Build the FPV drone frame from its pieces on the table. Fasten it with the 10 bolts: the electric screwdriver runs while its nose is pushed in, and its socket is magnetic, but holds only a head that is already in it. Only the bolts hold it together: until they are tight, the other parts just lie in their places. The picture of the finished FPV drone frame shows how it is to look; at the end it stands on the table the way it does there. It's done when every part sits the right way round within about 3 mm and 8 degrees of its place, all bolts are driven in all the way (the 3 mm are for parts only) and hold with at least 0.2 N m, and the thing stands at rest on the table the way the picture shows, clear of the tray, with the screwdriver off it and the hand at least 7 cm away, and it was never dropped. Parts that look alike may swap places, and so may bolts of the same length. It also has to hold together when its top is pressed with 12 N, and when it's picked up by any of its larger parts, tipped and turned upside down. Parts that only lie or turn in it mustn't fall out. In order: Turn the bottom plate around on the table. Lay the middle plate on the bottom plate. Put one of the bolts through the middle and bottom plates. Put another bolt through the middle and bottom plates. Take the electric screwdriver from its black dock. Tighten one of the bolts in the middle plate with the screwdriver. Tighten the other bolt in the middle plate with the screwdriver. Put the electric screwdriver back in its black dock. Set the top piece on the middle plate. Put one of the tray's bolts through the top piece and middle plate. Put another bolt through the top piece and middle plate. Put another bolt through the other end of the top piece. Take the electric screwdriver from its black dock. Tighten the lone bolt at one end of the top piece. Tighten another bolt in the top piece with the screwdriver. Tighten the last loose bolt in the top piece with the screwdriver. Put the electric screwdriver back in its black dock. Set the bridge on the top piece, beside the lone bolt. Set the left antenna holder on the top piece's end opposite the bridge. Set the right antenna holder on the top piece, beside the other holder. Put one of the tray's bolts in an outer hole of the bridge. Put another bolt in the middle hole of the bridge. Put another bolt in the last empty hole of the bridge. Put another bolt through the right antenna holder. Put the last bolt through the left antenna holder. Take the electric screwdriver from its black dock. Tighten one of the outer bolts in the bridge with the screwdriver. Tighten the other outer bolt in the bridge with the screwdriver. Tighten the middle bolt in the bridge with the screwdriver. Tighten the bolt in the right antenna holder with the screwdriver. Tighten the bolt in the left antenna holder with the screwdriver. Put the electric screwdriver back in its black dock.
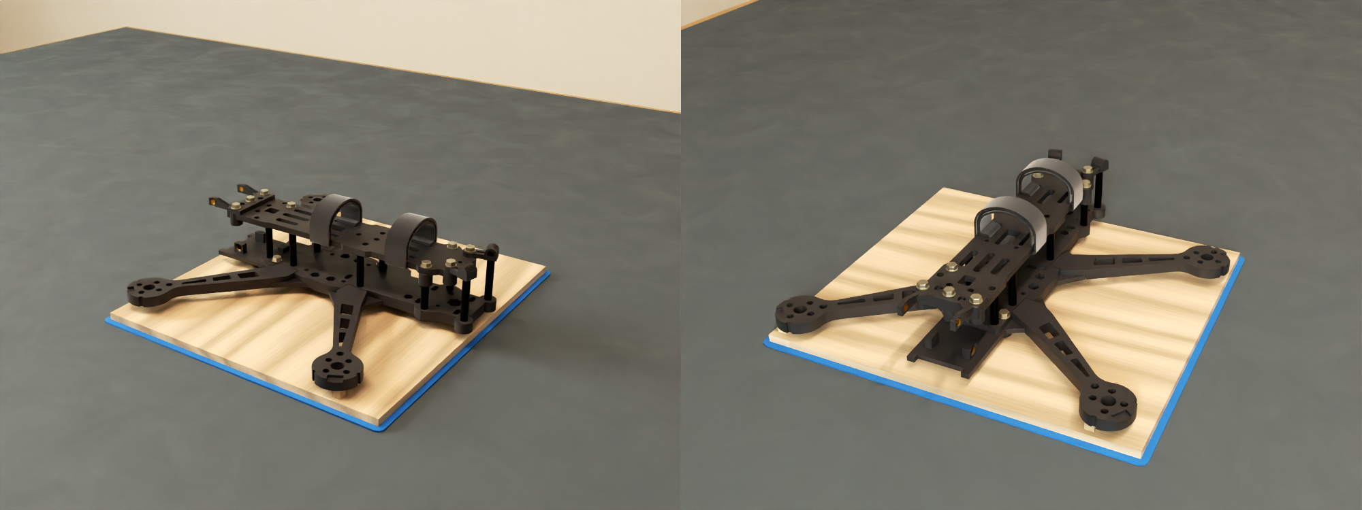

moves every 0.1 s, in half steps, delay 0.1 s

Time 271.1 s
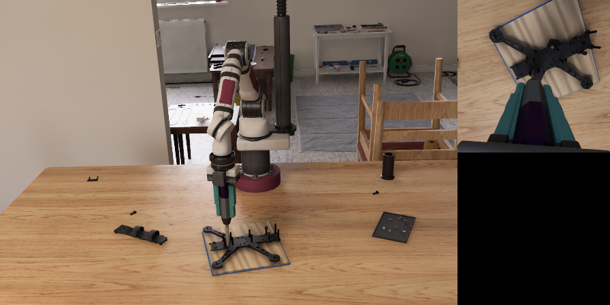C523 R486680566500600500594500467028

hold
R500506500
hold
R500506500
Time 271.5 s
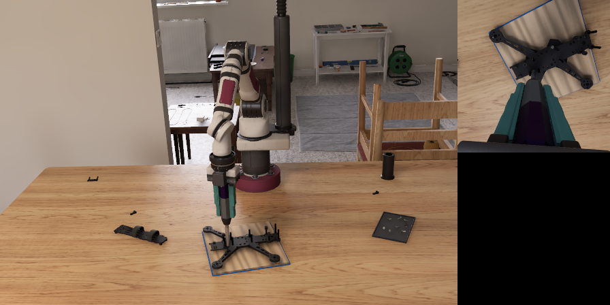C523 R486680566500600500594500467028

hold
R500506500
hold
R500506500
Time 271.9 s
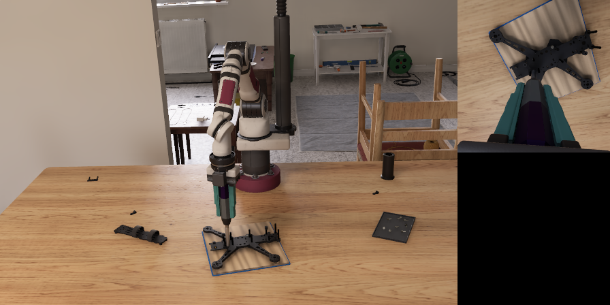C523 R486680566500600500594500467028

hold
R500506500
hold
R500506500
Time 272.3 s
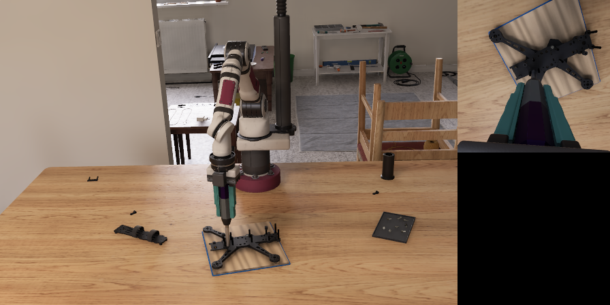C523 R486680566500600500594500467028

hold
hold
R500506500
hold
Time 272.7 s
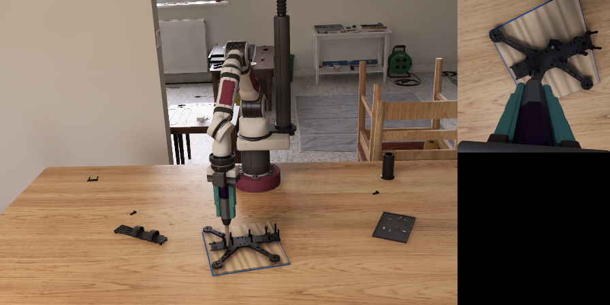C523 R486680566500600500595500467028

hold
R500506500
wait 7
R500504500
R502500501497500501500
R502498501497498501500
R500496500498494499500
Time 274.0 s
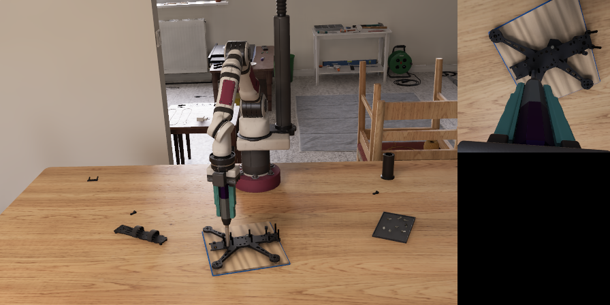C523 R486680566499600500594500467028

R500498500499492497500
R498496499499492497500
R500492500500494500500
R500488500500496500500
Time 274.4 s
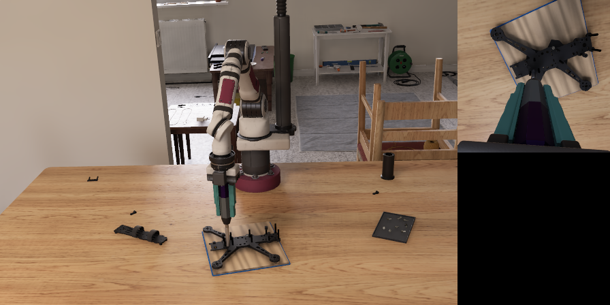C523 R486680566500600499596499472028

R501488498
R499490497
R501492498
hold
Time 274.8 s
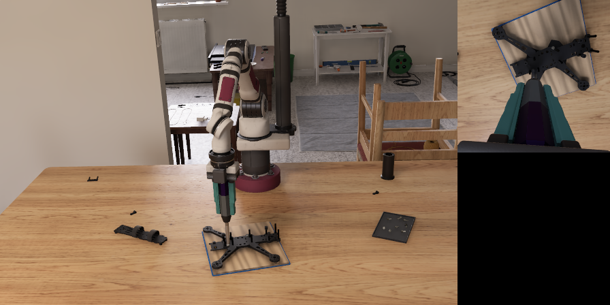C523 R486678566500600499596500474028

hold
R500498500
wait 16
R500492500
R500480500
R503462499
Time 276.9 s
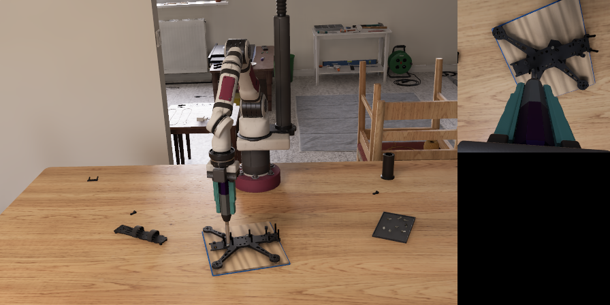C523 R486676566500600499596500474028

R509444497500498500500
R526442494500492500500
R550454490500486500500
R573472489501478498500
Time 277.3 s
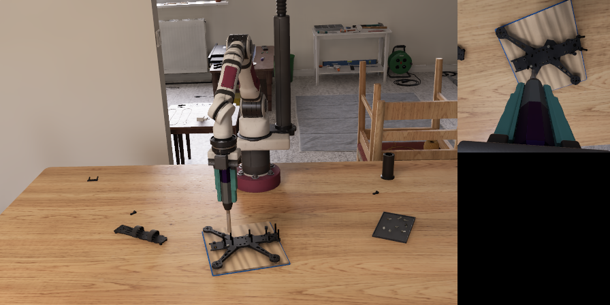C523 R490666565500600499597500477028

R593486488501472498500
R605492491501470498500
R609494496498470499500
R609494503498470499500
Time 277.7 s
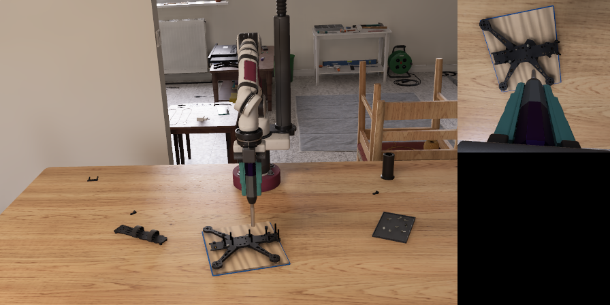C523 R510663563500600500600500497028

R608496508501470498500
R609498513501470498500
R607498520499470497500
R606496526499468497500
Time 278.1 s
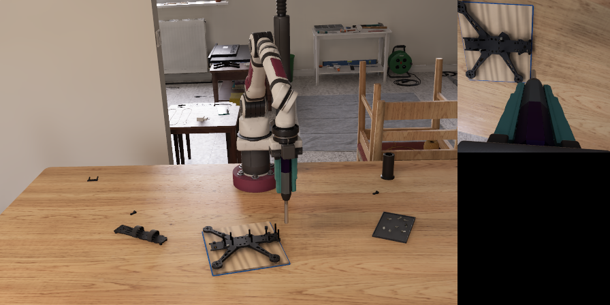C523 R533662565499600500598501519028

R605496530501468498500
R605496535501470498500
R601496539501470498500
R600496546501470498500
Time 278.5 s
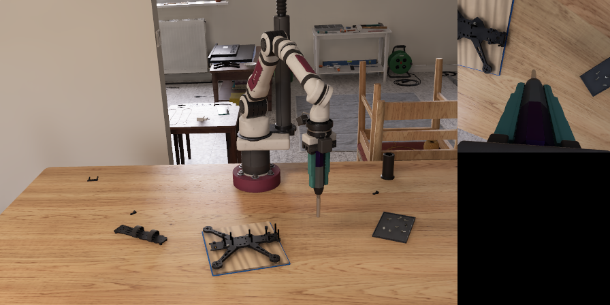C523 R552662570500600500592501538028

R597496549501470498500
R594494554501470498500
R591492559501470498500
R587492564501470498500
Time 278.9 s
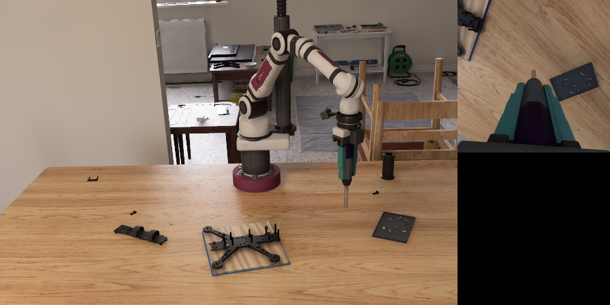C523 R575661582499600500580501560028

R585494567501470498500
R582496572501468498500
R577496576501470498500
R572496580501470498500
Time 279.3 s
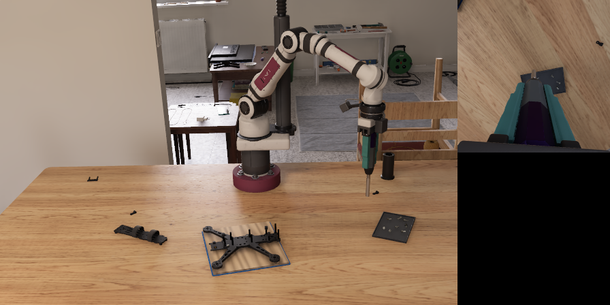C523 R591660595499600500567501574028

R569496583501470498500
R566496588501470498500
R561496592501470498500
R555496593501470498500
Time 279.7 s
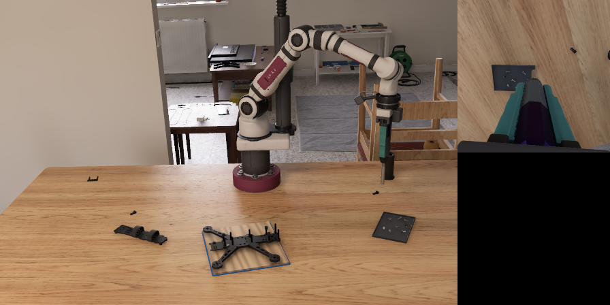C523 R607659615499600499547501588028

R552496595501470498500
R548496597503470499500
R541496600503470499500
R537496602501468498500
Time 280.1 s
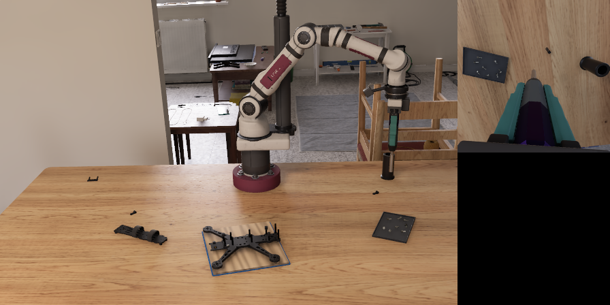C523 R617658632500600499529501596028

R533496605501470498500
R528496606503470499500
R519496607502470501500
R513500598500472500500
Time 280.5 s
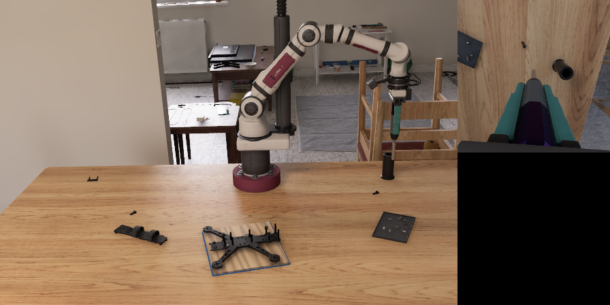C523 R624657657500600499504501600028

R510508582501478498500
R505518557503484499500
R503532531
R501546513502496501500
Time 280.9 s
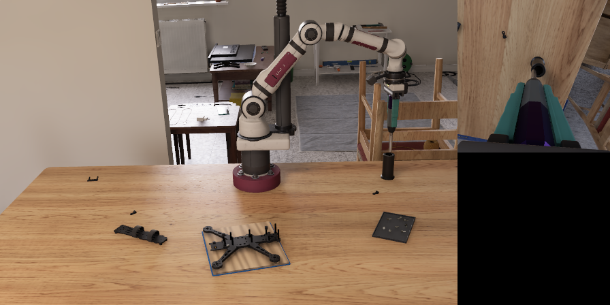C523 R626660672500600499490501599028

R499554504
R500558500
R500558500
R500550500
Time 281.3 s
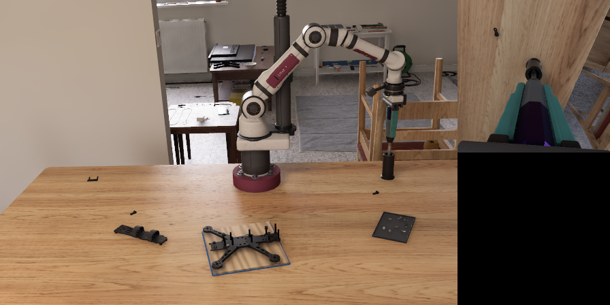C523 R626672673499600500489500599028

R498534499
R498518499
hold
hold
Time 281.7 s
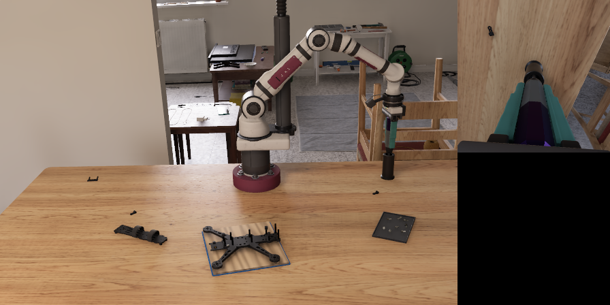C523 R626679673499600500489500599028

hold
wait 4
R500504500
R502512501
R500516500
